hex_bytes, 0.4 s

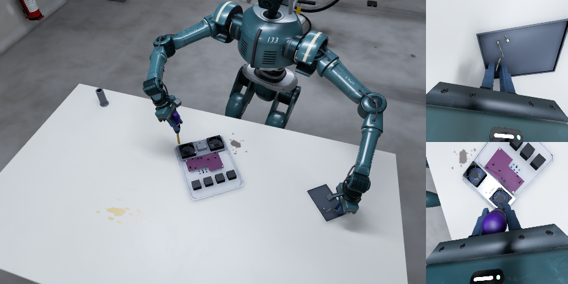R -150 953 850, 39 91 -12, -30 0 -96, 32. L 514 1118 538, 0 100 0, 2 0 100, 13. Base. Camera 1136, 0 78 62, 100 0 0

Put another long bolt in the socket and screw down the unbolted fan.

7D2800874800800800FFF7DC804812800800800E1A800800800
